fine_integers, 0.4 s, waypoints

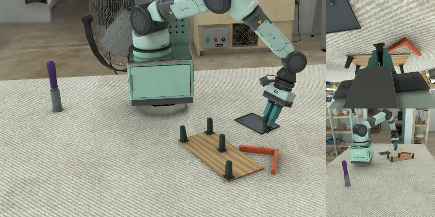R 351 363 87, 14 -37 -92, 83 55 -9, 15. Camera 1819 -7 840, -91 0 -42, 3 100 -4
35079,36270,8685,13122,24826,-3835,1532

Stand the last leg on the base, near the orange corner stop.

48258,33063,8483,12244,20535,-5581,32
